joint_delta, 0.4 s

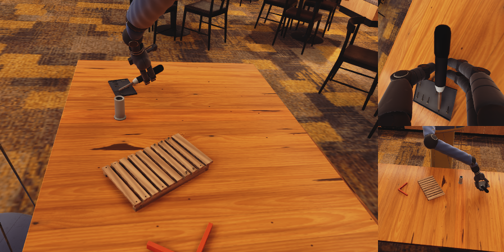R joints 81 12 -119 91 -30 -27 -111, 789 188 71, 38 37 -84, 9 -93 -37, 23, tips 0 -23 176, 15 22 178, -15 23 177. Torso joints 855. Base. Camera 274 -962 708, 46 67 -58, 86 -50 10

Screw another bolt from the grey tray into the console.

R499500500502501498500485t500522491i500481493m500483494
